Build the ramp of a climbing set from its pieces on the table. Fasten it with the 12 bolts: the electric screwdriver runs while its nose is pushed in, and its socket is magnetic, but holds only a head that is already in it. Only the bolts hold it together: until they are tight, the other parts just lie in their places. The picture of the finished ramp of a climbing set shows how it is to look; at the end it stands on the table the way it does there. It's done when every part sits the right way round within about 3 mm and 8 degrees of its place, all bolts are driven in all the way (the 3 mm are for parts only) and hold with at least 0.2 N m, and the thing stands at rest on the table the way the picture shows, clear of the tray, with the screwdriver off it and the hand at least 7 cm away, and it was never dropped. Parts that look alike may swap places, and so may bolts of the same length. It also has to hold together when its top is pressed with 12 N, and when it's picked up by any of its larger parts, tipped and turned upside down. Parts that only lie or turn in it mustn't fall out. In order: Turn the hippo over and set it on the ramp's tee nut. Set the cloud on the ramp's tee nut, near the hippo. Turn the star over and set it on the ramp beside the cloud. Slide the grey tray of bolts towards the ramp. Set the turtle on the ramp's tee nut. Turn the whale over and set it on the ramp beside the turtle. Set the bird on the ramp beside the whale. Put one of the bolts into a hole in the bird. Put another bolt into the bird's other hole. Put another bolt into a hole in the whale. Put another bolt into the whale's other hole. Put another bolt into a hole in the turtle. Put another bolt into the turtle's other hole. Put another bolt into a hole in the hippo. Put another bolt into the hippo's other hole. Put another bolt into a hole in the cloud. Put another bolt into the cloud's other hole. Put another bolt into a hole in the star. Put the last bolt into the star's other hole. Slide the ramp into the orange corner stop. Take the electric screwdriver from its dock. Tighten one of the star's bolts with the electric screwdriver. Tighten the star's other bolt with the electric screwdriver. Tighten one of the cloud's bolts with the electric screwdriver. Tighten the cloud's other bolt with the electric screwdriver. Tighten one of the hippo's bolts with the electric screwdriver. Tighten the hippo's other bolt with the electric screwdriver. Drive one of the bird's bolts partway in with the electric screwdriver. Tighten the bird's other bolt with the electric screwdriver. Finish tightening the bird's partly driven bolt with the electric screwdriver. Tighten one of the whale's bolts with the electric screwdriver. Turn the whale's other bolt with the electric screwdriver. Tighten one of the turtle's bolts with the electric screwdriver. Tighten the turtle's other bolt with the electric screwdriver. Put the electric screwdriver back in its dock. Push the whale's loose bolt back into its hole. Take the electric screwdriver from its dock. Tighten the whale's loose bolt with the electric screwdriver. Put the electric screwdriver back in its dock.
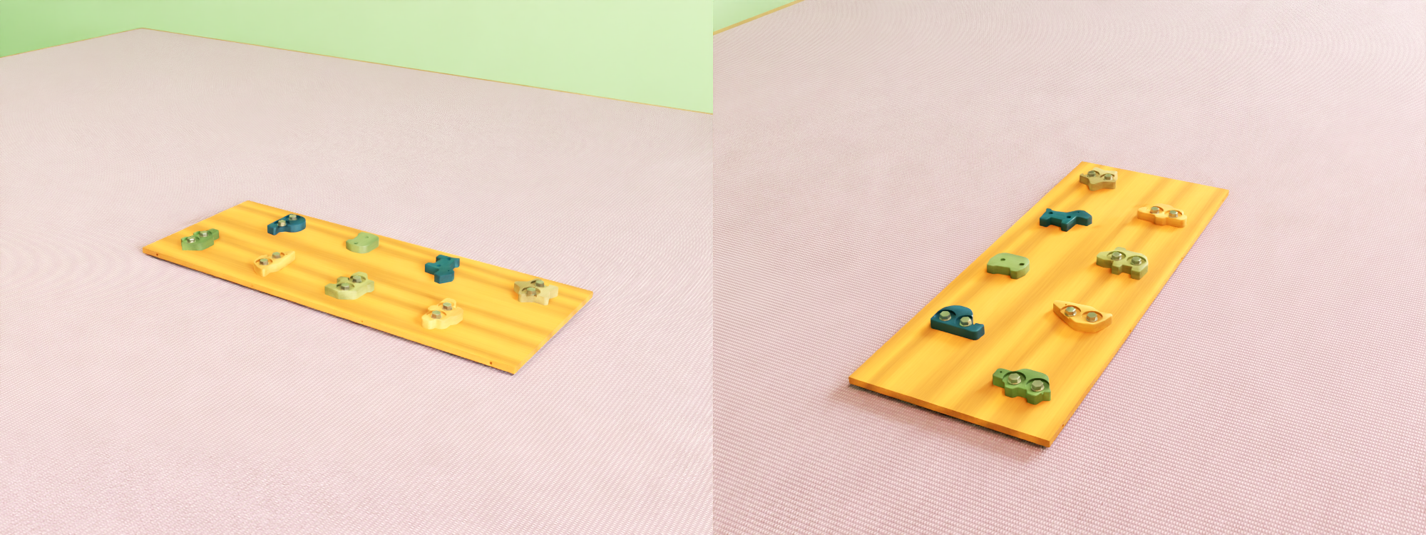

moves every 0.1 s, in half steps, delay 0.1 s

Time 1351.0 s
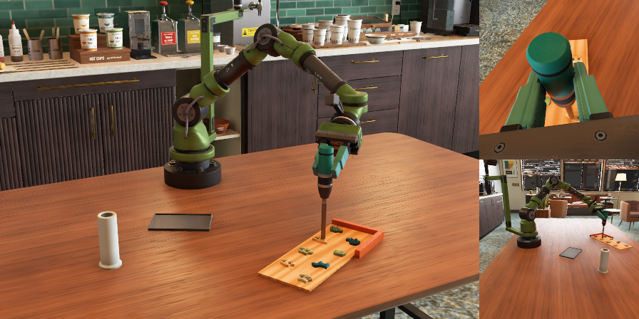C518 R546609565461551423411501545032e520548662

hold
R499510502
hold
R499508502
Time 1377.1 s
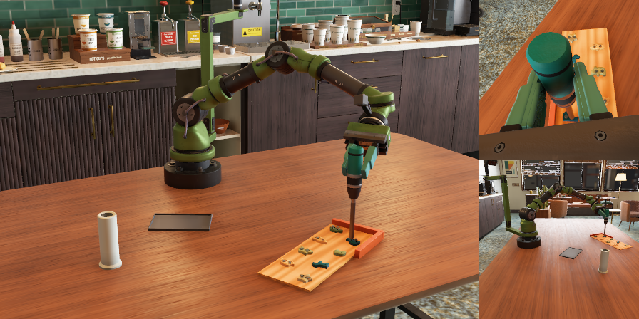C518 R562609565462551423411501545032e527559658

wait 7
R497508501
R497510501
R497514501
R497518501
hold
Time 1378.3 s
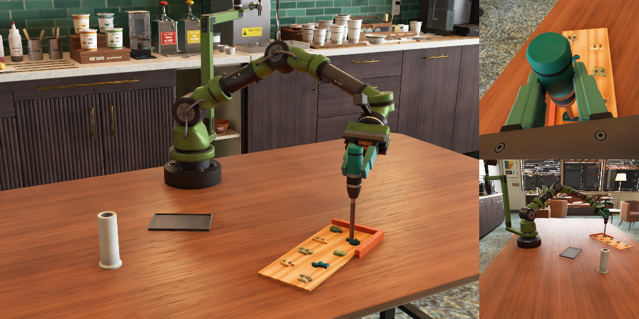C518 R562609565462551423411501545032e527559658

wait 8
R497510501
R497506501502502501500
R497502501
R497504501
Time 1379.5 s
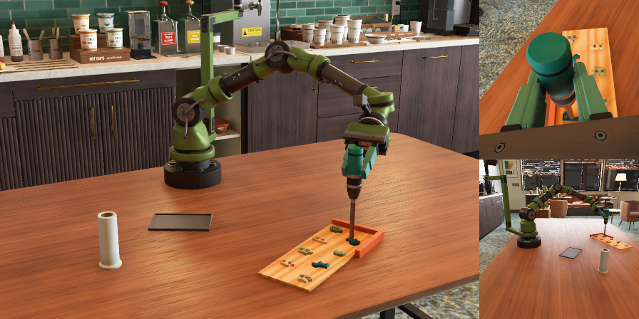C518 R562609565462551423411501545032e527559658

hold
hold
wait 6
R497510501
R497512501
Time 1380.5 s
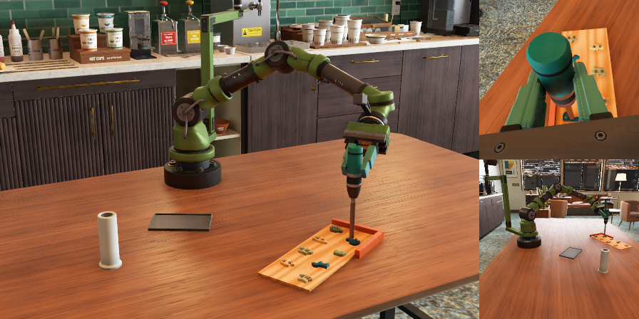C518 R562609565462551423411501545032e527558658

hold
hold
R497512501
hold
hold
hold
hold
R497512501
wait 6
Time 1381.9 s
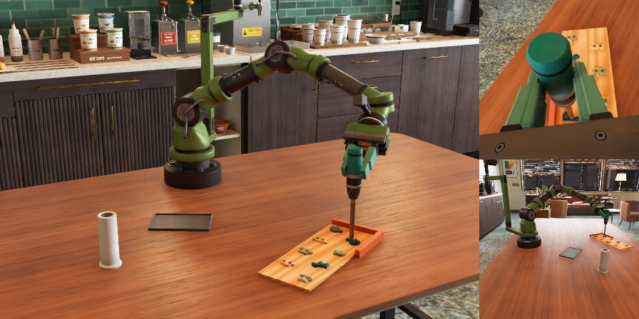C518 R562609565462551423411501545032e527559658

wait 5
R496510503
R496508503
R496506503
R496506504
R496506504
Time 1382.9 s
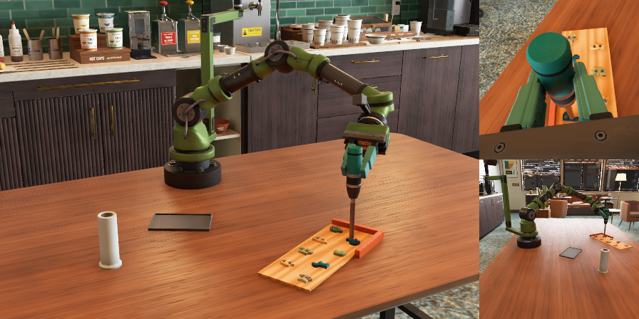C518 R562609565462551423411502545032e527558658

R496506504
R494506504
hold
R496506504
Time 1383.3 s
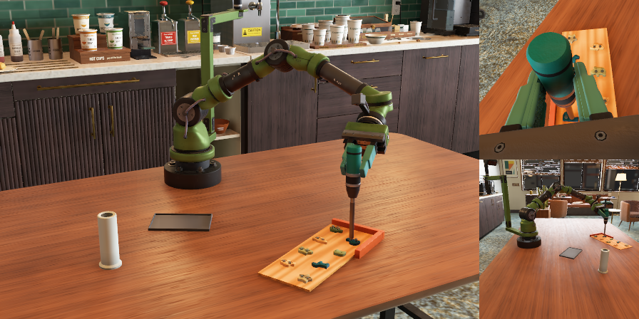C518 R561609565462551423411503545032e527558659

R496506504
hold
hold
hold
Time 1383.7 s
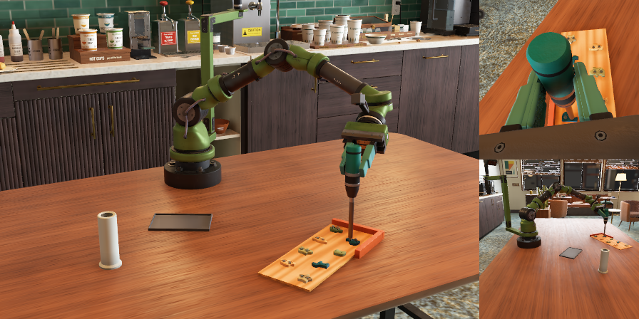C518 R561609565462551423411502545032e526557659

hold
hold
hold
hold
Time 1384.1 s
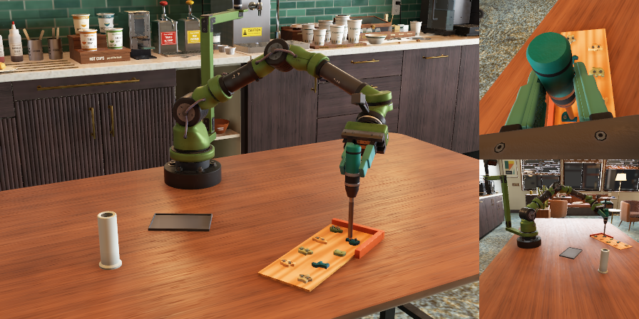C518 R561609565462551423411502545032e527557659

hold
hold
R499508502
R499510502
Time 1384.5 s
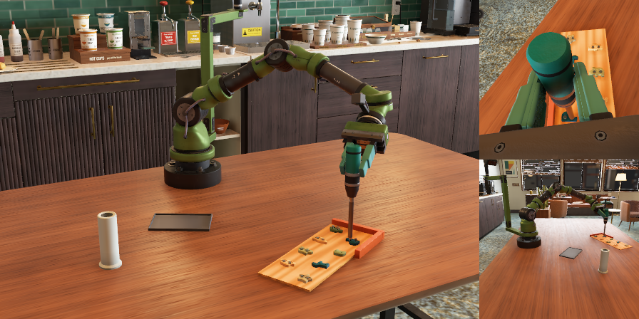C518 R561609565462551423411501545032e527557659

R500512500
hold
R499510502
R499512502
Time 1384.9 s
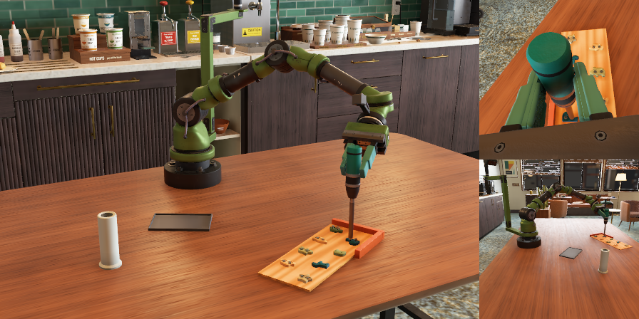C518 R561609565461551423411501545032e527558658

R502512501
hold
R502512501
hold
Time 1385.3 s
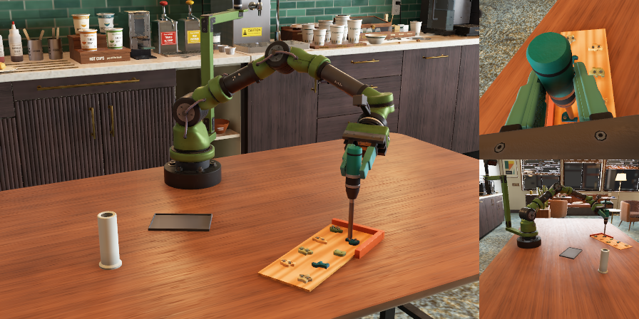C518 R561609565461551423411500545032e527559658

hold
R501512503
hold
R501514503
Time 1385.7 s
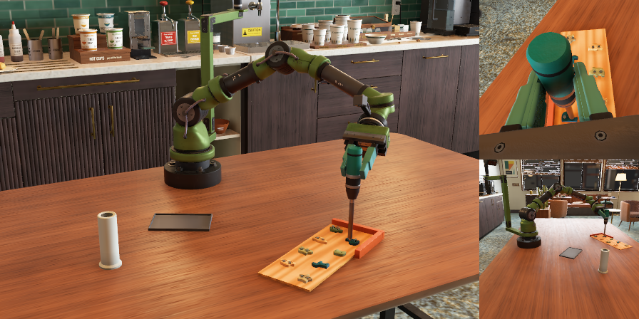C518 R561609565461551423411500545032e527559658

hold
hold
hold
R500512500
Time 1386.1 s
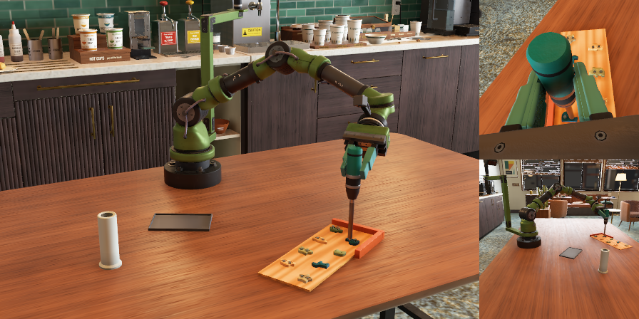C518 R561610565461550423411500545032e527559658

hold
hold
hold
hold
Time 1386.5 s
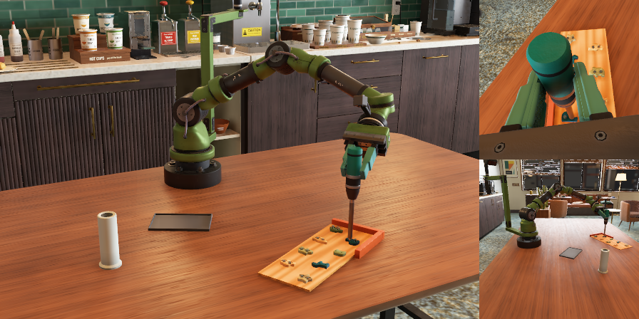C518 R561610565461551423411500545032e527559658

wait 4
R501512503
R501508503
R503508504
R503506504
hold
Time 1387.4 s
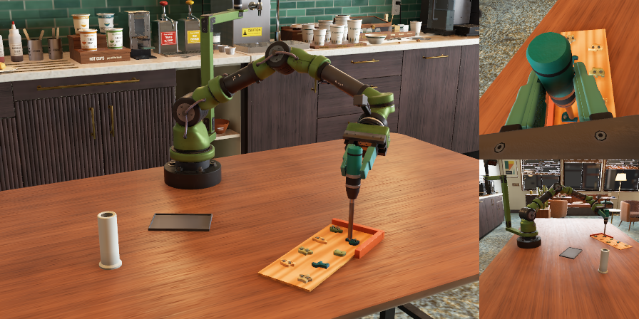C518 R561609565461550423411500545032e527559658

R504508504
R504506504
R506506505
hold
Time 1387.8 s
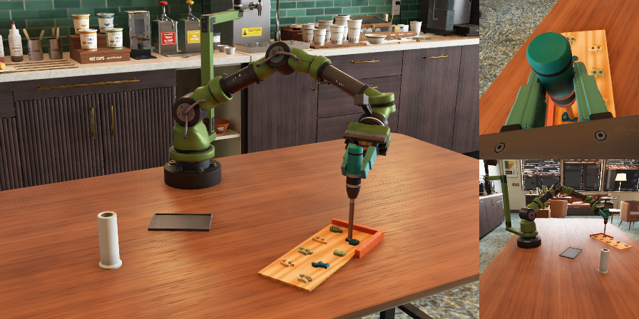C518 R562609565460550423411500546032e528559658

hold
R504506504
hold
R504504504
hold
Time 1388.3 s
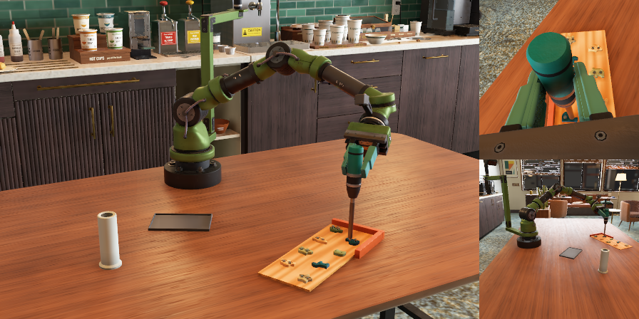C518 R562609565460550423411499546032e528559658

hold
hold
hold
hold
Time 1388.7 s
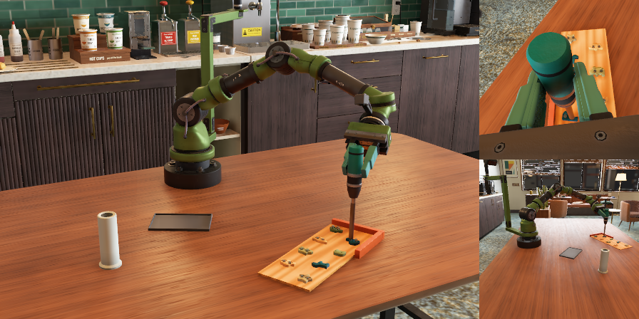C518 R562609565461550423411500546032e527559658

R502504501
R502506501
R500508500
R499508502
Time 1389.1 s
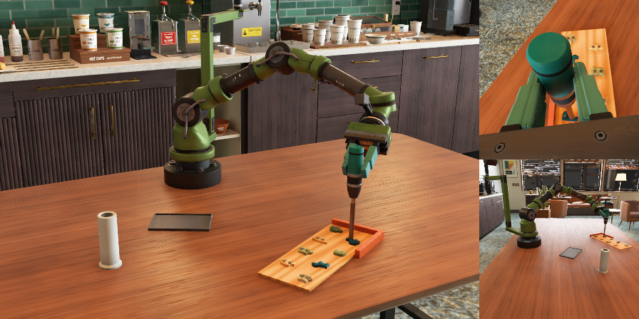C518 R562609565461551423411500546032e527559658

R499508502
R499508502
R498510499
hold
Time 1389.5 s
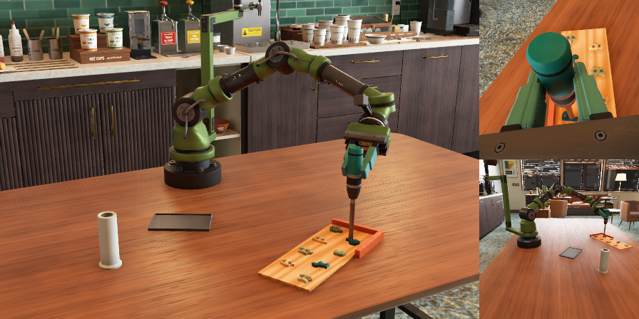C518 R562609565461551423411500545032e527559658

R497508501
R497508501
hold
hold
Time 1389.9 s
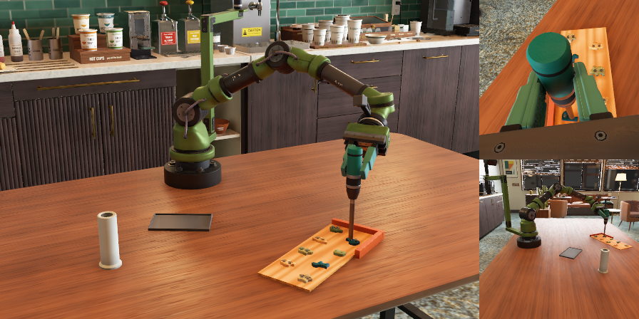C518 R562610565461551423411501545032e527559658

R498510499
hold
hold
hold
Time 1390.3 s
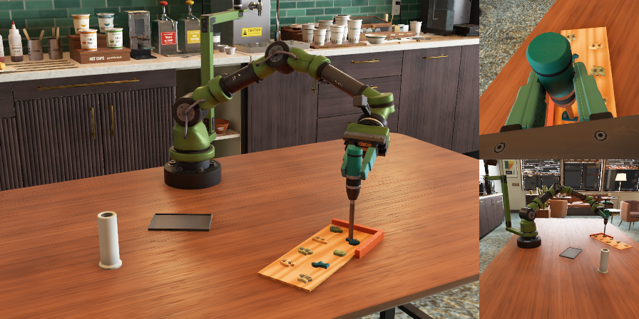C518 R562610565461551423411501545032e527559658

hold
hold
hold
R499510502
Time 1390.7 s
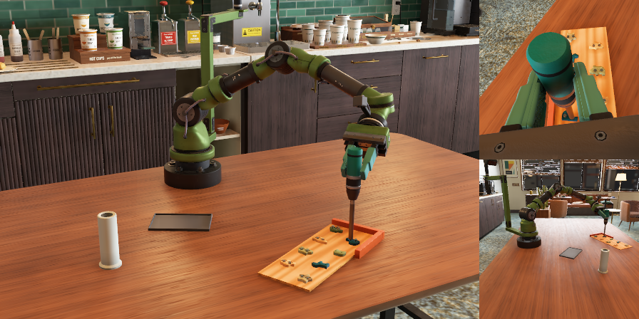C518 R562610565461551423411501545032e527559658

hold
hold
R498508499
hold
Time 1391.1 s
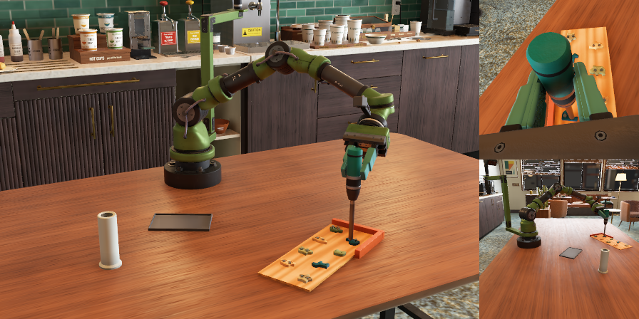C518 R562610565461551423411501545032e527559658

hold
hold
hold
hold
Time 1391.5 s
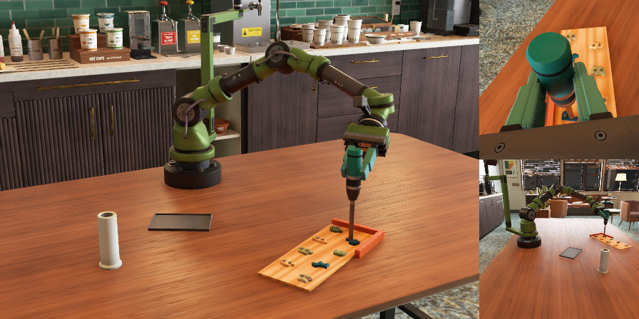C518 R562610565461551423411500545032e527559658

hold
hold
R499510502
hold
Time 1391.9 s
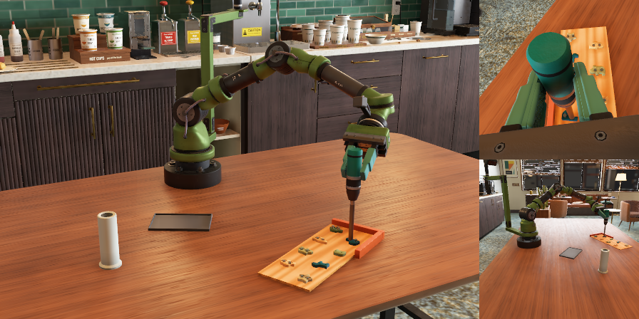C518 R562610565461551423411501545032e527559658

hold
R498508499
hold
hold
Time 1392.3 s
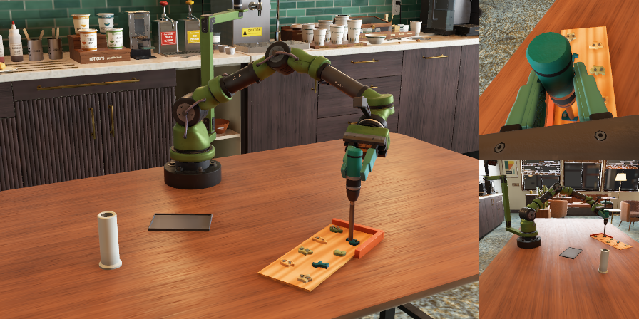C518 R562611565461551423411500545032e527559658

hold
hold
R499510502
hold
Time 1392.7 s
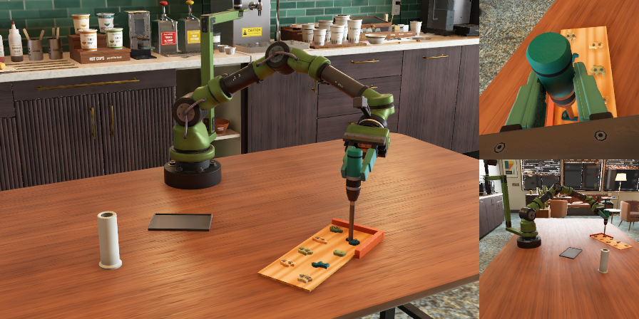C518 R562611565461551423411500545032e527559658

hold
hold
R497508501
hold
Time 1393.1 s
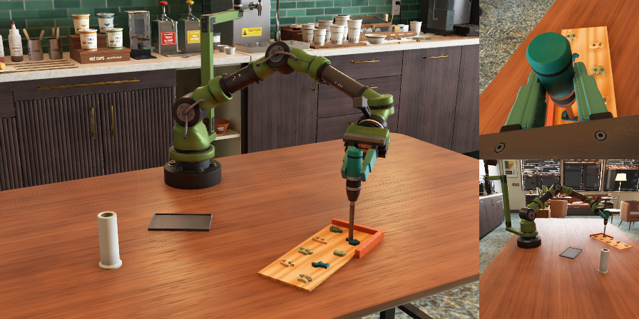C518 R562611565461551423411500545032e527559658

hold
hold
hold
hold
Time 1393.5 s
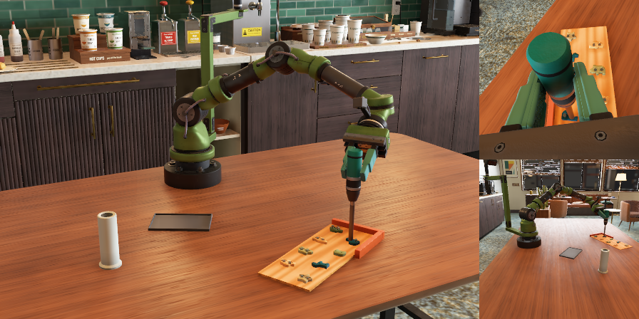C518 R562611565461551423411501545032e527559658

R498510499
hold
hold
hold
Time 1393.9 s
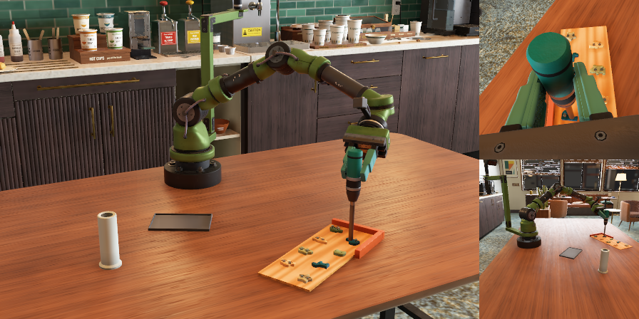C518 R562611565461551423411500545032e527559658

hold
hold
hold
hold
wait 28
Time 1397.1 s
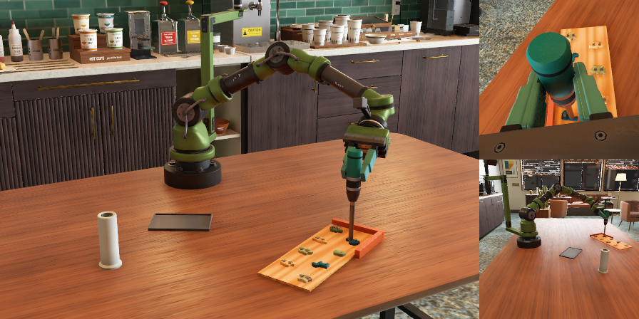C518 R562611565461551423411500545032e527559658

hold
hold
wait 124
R498506499
R495500497504500497500
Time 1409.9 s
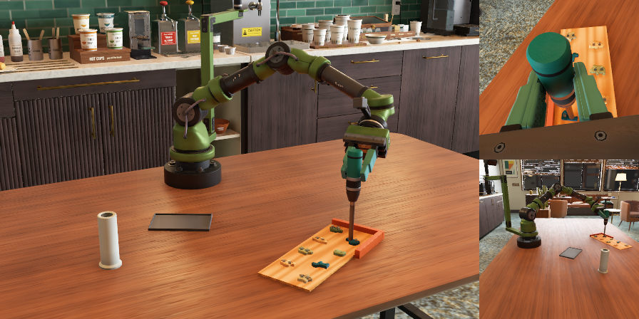C518 R562611565461551423411500545032e527559658

R491496491508500493500
R484502479515500487500
R480506468523500485500
R478508464527502482500
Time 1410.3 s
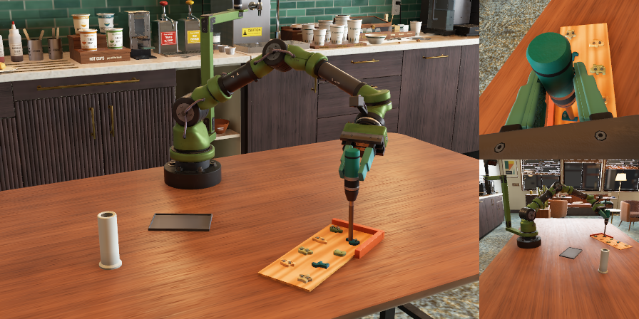C518 R559610561465560428411502545032e523555652

R476510463526500479500
R478512464526500479500
R479514465526500479500
R482516469525500481500
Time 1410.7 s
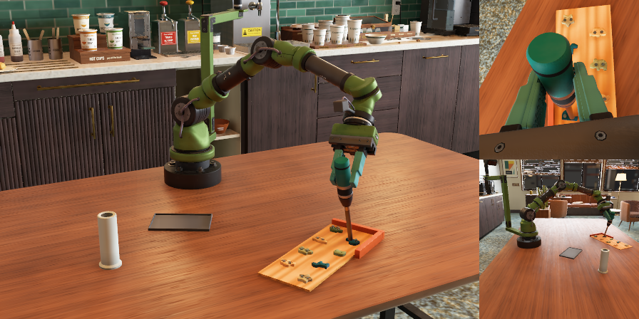C518 R554613554473576441412505546032e517554644

R486514475522500482500
R494504486513500488500
R501492498503500495500
R506480505496502500500
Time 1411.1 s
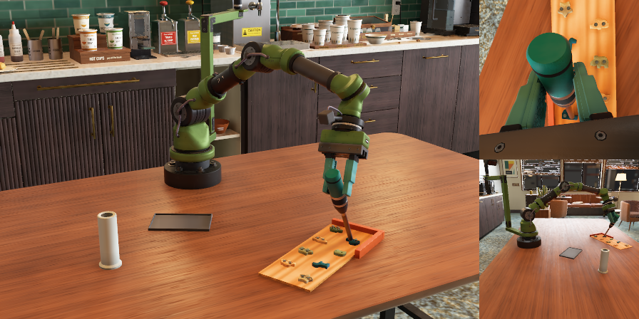C518 R551615549483587454412507547032e512555635

R511472510488500505500
R516464517480500513500
R524460523476500517500
R527468527475500519500
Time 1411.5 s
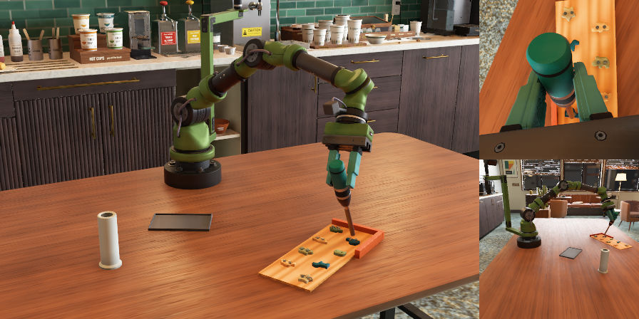C518 R553610551479582447412507547032e514554639

R530482530473500518500
R530488530472500520500
R531492531474500521500
R531494531475500519500
